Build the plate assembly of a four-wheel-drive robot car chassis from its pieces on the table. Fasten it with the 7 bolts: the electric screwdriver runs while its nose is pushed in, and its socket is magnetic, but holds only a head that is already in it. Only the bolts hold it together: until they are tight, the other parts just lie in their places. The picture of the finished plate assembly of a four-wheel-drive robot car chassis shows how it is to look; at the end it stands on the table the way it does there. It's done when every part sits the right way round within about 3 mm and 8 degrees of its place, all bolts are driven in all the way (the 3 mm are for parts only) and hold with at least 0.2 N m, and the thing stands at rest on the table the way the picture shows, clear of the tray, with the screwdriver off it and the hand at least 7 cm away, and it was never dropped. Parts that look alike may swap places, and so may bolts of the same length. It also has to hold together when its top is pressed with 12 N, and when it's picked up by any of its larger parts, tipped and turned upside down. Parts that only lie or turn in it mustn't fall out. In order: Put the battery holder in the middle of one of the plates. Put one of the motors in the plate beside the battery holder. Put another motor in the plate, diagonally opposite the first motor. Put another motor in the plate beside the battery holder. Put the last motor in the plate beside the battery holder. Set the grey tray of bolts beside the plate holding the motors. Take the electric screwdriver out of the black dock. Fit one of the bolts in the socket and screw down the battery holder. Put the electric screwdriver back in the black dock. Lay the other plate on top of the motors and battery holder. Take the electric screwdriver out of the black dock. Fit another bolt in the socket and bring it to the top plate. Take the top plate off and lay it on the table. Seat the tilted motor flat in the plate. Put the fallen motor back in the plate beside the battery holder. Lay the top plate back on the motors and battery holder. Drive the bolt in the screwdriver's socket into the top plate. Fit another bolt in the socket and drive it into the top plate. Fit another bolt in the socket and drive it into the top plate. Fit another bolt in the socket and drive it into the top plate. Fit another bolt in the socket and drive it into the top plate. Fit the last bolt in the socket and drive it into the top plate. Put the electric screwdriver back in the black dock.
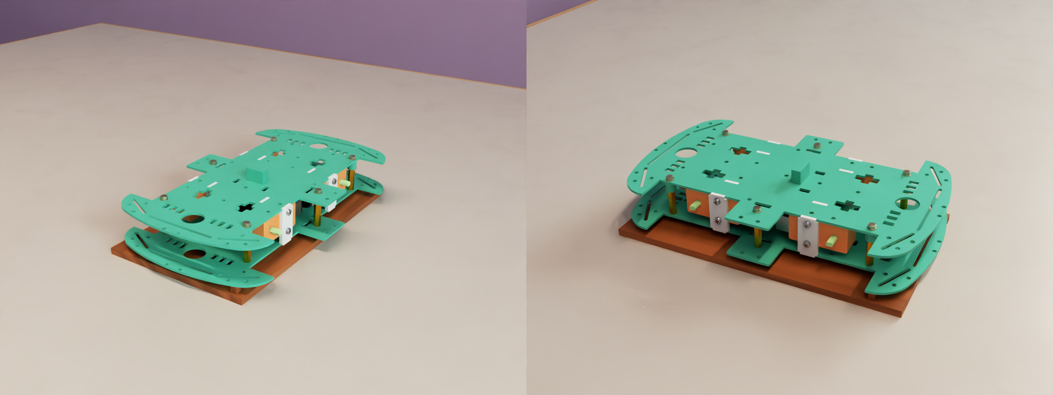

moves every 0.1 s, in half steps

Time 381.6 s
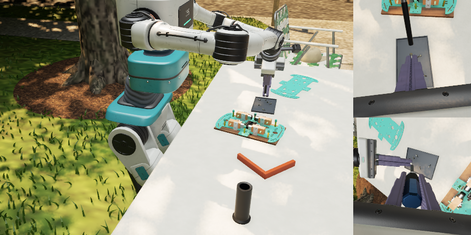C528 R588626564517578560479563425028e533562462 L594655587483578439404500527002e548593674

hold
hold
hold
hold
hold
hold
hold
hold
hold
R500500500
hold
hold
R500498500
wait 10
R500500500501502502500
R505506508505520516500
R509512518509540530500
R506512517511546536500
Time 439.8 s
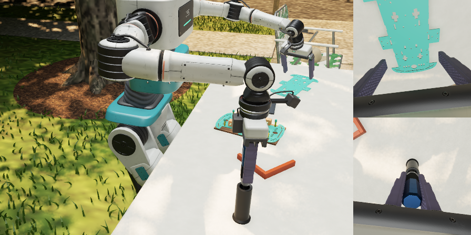C528 R541632416500600500493500400028e467558427 L645649637529590531427500569121e566577660

R502516499
R500514500
R500510500
R500508500
hold
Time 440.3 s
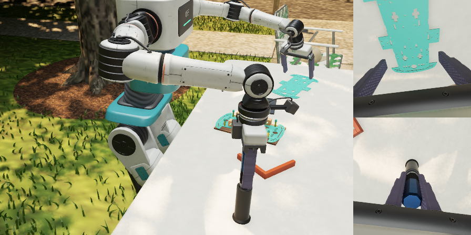C528 R541635416500600500493500400028e467559427 L645649637529590531427500569121e566577660

R503502501
hold
hold
hold
R503502501502500499522
hold
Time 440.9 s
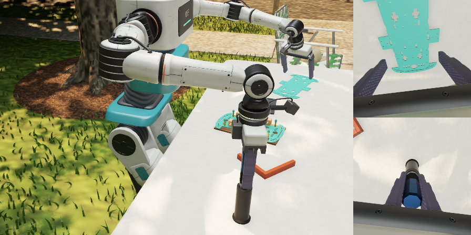C528 R541636416499600500493500400028e468559427 L645649638529590531427500569121e566577660

hold
hold
hold
R498494501
R500486500e498490501
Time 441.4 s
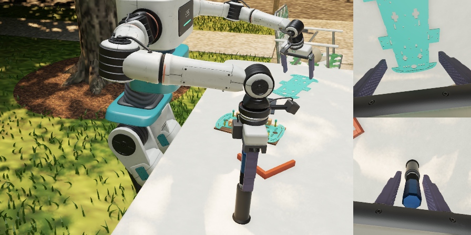C528 R541635416500600501493501400050e468559427 L645649637529590531427500569121e566577660

R500470500
R500454500
R498438501
R500426500
R500424500
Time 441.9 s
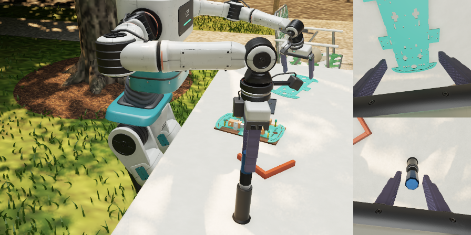C528 R541619416500600500493500400050e467556427 L645649638529590531427500569121e566577660

R500426500
R500444500
R500464500
R500484500
hold
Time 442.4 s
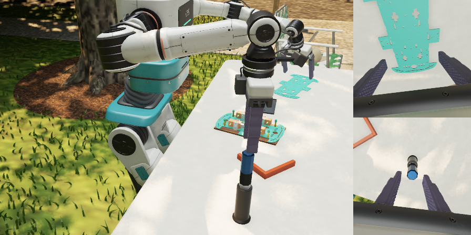C528 R541608417500600501493501400050e468553427 L645649637529590531427500569121e566577660

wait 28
R500498500
hold
hold
hold
hold
hold
hold
hold
hold
hold
hold
hold
hold
L499500498
L493498493
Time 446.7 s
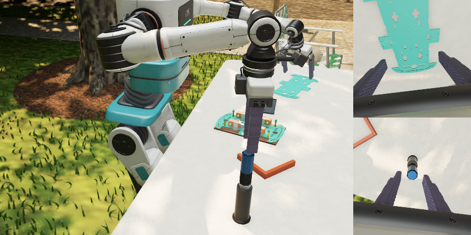C528 R541608416500600501493500400050e468553427 L645649637529590531427500569121e566577660

L483498485
L472498471
L462502460
L460506457
L463510462
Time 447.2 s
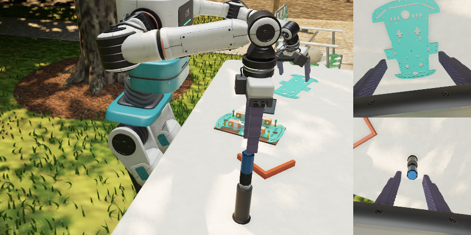C528 R541608416500600501493501400050e468553427 L638649630530590531427500569121e565578661

L472510471
L482506483
L493504493
L499502498
hold
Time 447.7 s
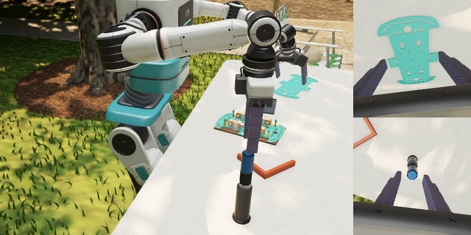C528 R541608416500600501493500400050e468553427 L633651625530590531427500569121e565579660

hold
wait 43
L500502500
L500504500502500499500
L500506500
L501506502
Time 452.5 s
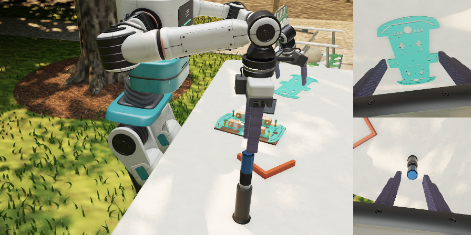C528 R541608416500600501493501400050e468553427 L633652625530590532427500569121e565579660

L501506502
L501506502
hold
hold
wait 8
L503508501
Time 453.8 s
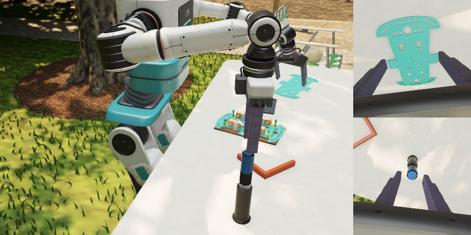C528 R541608416500600501493500400050e468553427 L633653625530590532427500569121e565580660

L505518504
L509530506498502501500
L512540511
L510536512
L508526509
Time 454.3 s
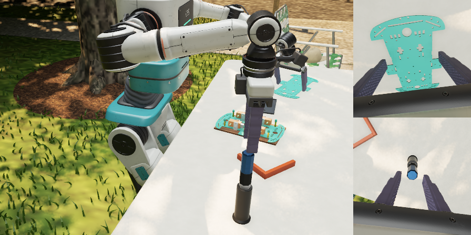C528 R541608416500600500493500400050e468553427 L635660627529590531428500569121e565582659

L506518506
L504512502
hold
hold
hold
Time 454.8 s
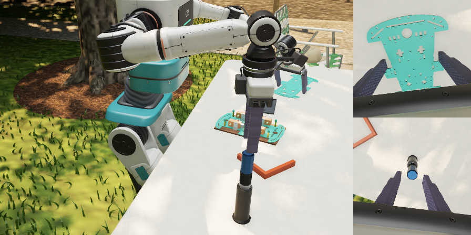C528 R541608416500600501493501400050e468553427 L636664628530590531428500569121e565583658

hold
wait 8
L500500500500500500460
L500500500500500500460
L500500500500500500460
hold
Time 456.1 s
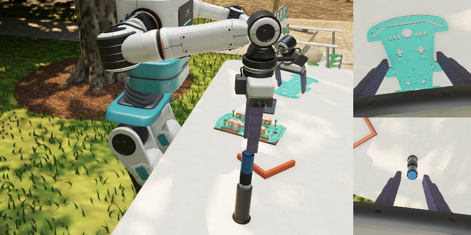C528 R541608416500600501493500400050e468553427 L636664628530590531428500569102e565583658

L500500500500500500460
L500500500500500500490
L500500500500500500490
L500500500500500500490
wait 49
R500500500500500500477
R501498502500496500500 L500496500
R502496506503490498500 L500490500
R503488519508480495500 L499478498498500501500
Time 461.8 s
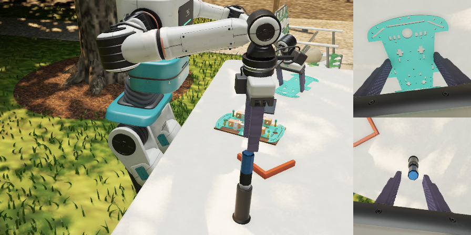C528 R542607418501600502499502400044e468553427 L636662628530591531428500569098e565583658

R506480532513470494500 L497466495495498503500
R509476547516460492500 L490452488487496506500
R511476557519454488500 L483438480477494508500
R511474565519452485500e494494502 L477430472469492511500
R510472572520452483500 L471428462463490517500
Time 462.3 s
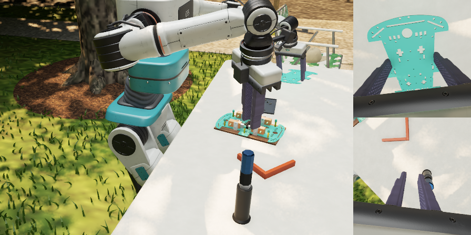C528 R544600433507598520540516410027e467553427 L632646622522597513424509565098e563577664

R514474577519452481500 L465428453460488519500
R514480581519452478500 L460428449460488519500
R516482587518452476500 L456432447461488520500
R517484589517454475500 L454436444460488523500
R521484591516456473500 L452440440460488523500
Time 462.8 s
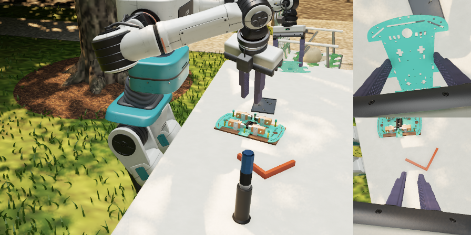C528 R548595454514591539576515437027e466554427 L622629609505598480416515552098e560573669

R520484594515456471500 L450444437461488525500
R518484595515458469500 L448448434462490527500
R518486595515458469500e503498501 L447450432463490528500
R518490595514460467500 L448452431463490528500
R518492595514462463500 L450454433463492531500
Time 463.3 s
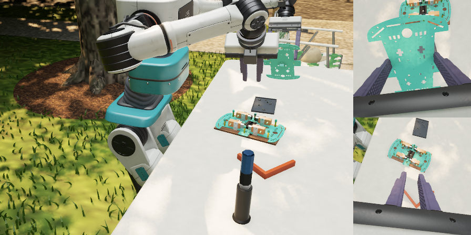C528 R553591480519580557597495474027e468554427 L607614591486583446408509538098e559575671

R517494593513462461500 L446456430461492532500
R519494588512464459500 L442460428462492534500
R518496584512466459500 L440464432463494535500
R518498579512468456500e514504500 L442466435462496537500e489524505
R517500575511470455500 L446468438463496538500
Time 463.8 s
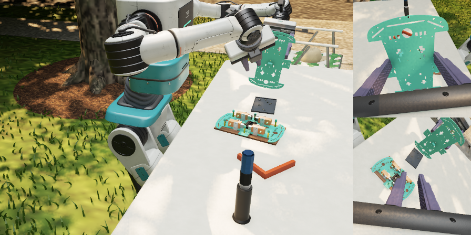C528 R558590507525562574589455507027e472556427 L590602570467547418406488531098e556581672

R514500570510470453500 L450470441464498540500
R512504563509472454500 L453476445464500540500
R511506557509476454500 L457480452464502540500
R510508556509480459500 L465484461467502538500
R512512552506486468500 L474488471473504532500
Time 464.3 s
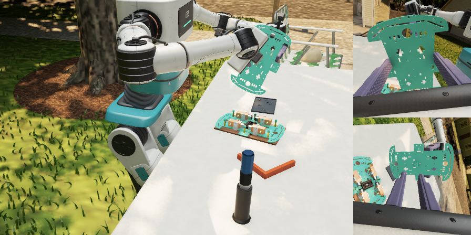C528 R561591522528545585562424520027e477560427 L579597557457508410414467539098e554593669

R515516552503490479500 L483494480479504523500
R517524553502496489500 L490498488485502517500
R518526550 L494498494492502510500
R515524545e545498511
R511518536500500500500
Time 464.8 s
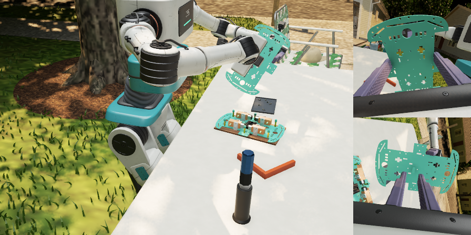C528 R566598538529541587553418521027e489563430 L577595554455490411420461545098e553599665

R508512523
R505506511
R502500503
hold
R500500500
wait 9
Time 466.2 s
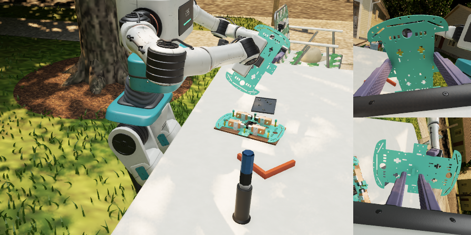C528 R567599540529541587553418521027e493563431 L577596554455491411420461545098e553599665

R502502503
R504504509
R507506519
R512510526501500497500
R512512530
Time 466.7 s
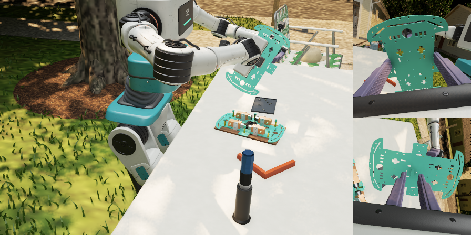C528 R569600544529540587552417521027e497563432 L577596554455491411420461545098e553599665

R511512531
R510512527
R509510521e524494511
R506508517
R507506515
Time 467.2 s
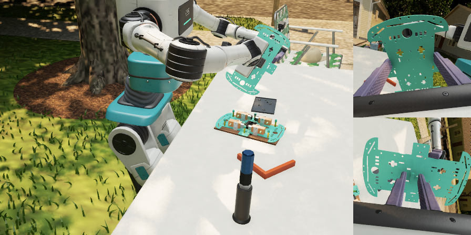C528 R571603551529540587552417521027e504562436 L577596554455491411420461545098e553598665

R505504511
R502502506
hold
R499500503
R501500502500500500473
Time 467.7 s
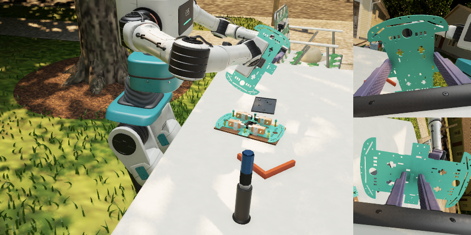C528 R572604553529540587552417521027e506562437 L577596554455491411420461545098e553599665

hold
hold
hold
hold
hold
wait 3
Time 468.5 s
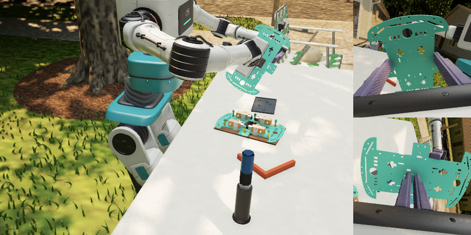C528 R572604553529540587552417521007e506562437 L577595554455491411420461545098e553599665

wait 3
L499502498500500500515
hold
hold
R500500500
L498500501
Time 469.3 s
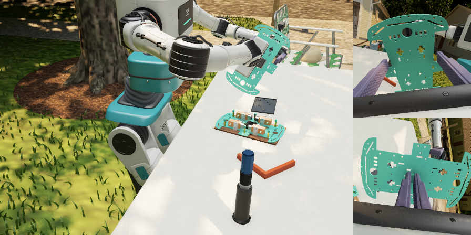C528 R572604552530540587552417521007e506562437 L577596554455490411420461545113e553599665

L500500504
L504502509
L510502520
L513502527
L518504536
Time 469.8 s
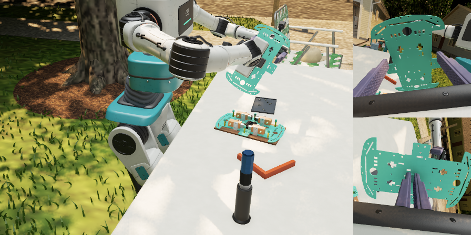C528 R572604553529540587552417521007e506562437 L579596559455491411420461545113e552598666

L524506544
L527506549
L528504547
L521502536
L512502523
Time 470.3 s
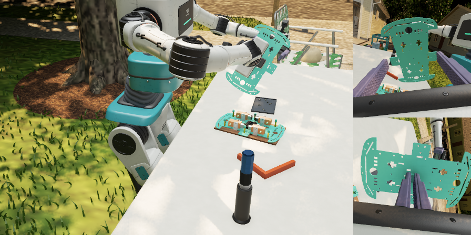C528 R572604553529540587552417521007e506562437 L585597571455491411420461545113e551596668

L505500511
hold
L500500500
hold
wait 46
R500500500499502506500
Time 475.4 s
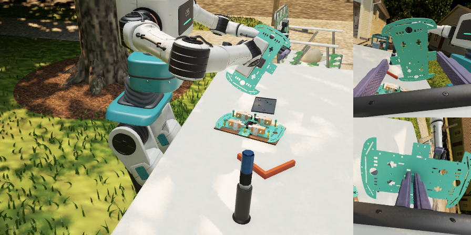C528 R572604553529540587552417521007e506562437 L586597572455491411420461545113e551596668

R499502498497504509500
R497504495491508520500
R496506491486514530500
R495510484481518536500
R491516479477522541500
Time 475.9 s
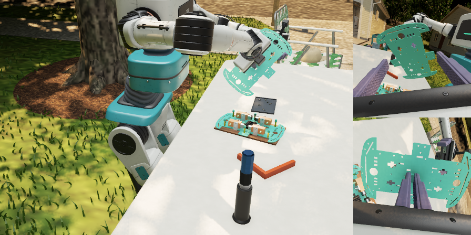C528 R571606550527555579571433522007e509546440 L586597572455490411420461545113e551596668

R491520475476526544500
R492524472475528542500
R490530473475530540500
R489534472473534536500e514418570
R489538472472536534500
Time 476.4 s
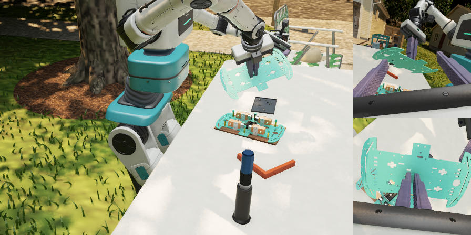C528 R568613543519581556595471509007e513522455 L586598572455491411420461545113e552596668

R490542473473536532500
R488550474472536530500
R488554474471538528500e529460600
R488558474470540524500
R490562473468540521500 L500500500
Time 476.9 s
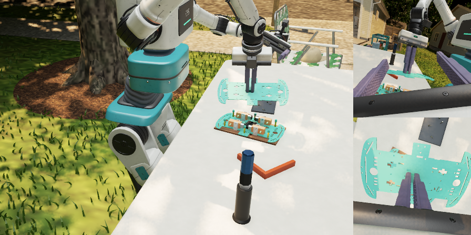C528 R565627535509596525597497477007e520510481 L586597572455491411420461545113e552596668

R490566473471538518500
R490568478474536515500e539522582
R492560484478528510500e536532553
R496548491484518505500e531534525
R498532494492508503500
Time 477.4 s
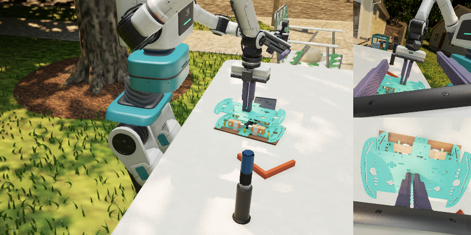C528 R563644530500600501587500450007e530516499 L586597572455491411420461545113e552596668

R501518497
R500508500500500500500
hold
hold
hold
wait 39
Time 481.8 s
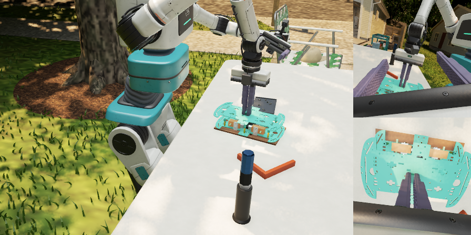C528 R563647530500600500586500449007e531518500 L586597572455491411420461545113e552596668

R502502503e505508492
R504506507
R509512511e513520494
R514516515e518528491
R513516513
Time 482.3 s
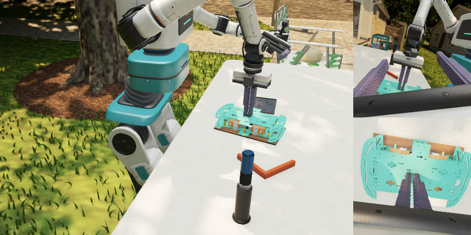C528 R565650532499600500586501449007e534522498 L586597572455491411420461545113e551596668

R508514509e511520495
R505512504
R502510503e506514491
R501506502
R503504501502500499514e502510489
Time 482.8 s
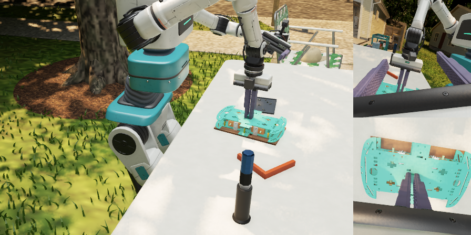C528 R566652533500600500586500449007e536527497 L586598572455491411420461545113e551596668

R502502499500500500506
R500500500
hold
hold
hold
hold
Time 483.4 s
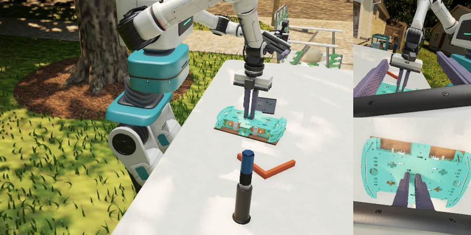C528 R566653533500600500586500449013e537528496 L586597572455491411420461545113e552596668

R500504500e503504493
R500506500
R500506500e502508492
hold
hold
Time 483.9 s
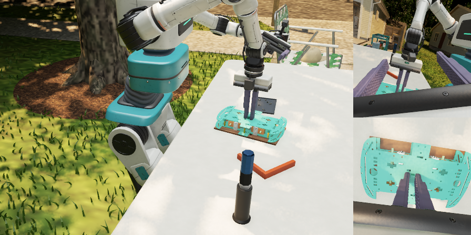C528 R566653533500600500586500449012e537529494 L586598572455491411420461545113e551596668

hold
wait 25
R500502500
R500498500500500500497e501502490
R500496500
Re501506487
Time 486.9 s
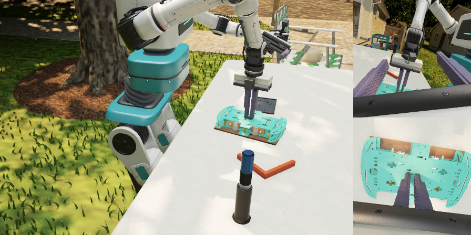C528 R566653533500600500586500449010e537529493 L586597572455491411420461545113e552596668

R497500502
R493502504e501506490
hold
R501500497e501510483
R500500496
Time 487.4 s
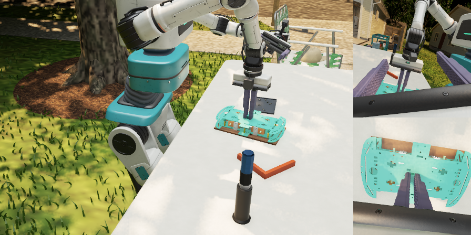C528 R566653534500600500586500449009e538531490 L586598572455491411420461545113e552596668

R494500499e500508486
R498498501
R504500500e503512486
R504500502
R498500504e501510490
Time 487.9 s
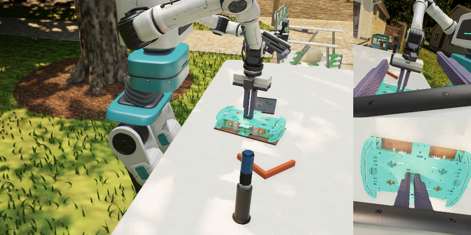C528 R566652534500600500586500449009e538534487 L586597572455491411420461545113e551596668

R498500504e501514487
R504500500
R504500500e502512489
R499500506
R498502504e500510493
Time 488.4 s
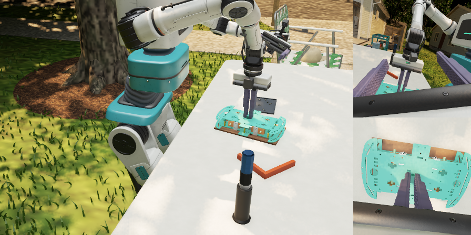C528 R566652534500600500586500449009e538537484 L586597572455491411420461545113e551596668

R502502496
R501500494
R497498499
R496500500
R500502500
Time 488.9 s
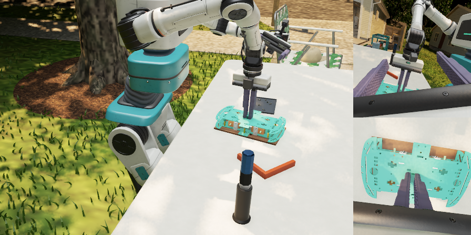C528 R565653534500600500586500449009e538537483 L586597572455491411420461545113e552596668

R502504499
R500508500
R500508500
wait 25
R500504500
R500500500
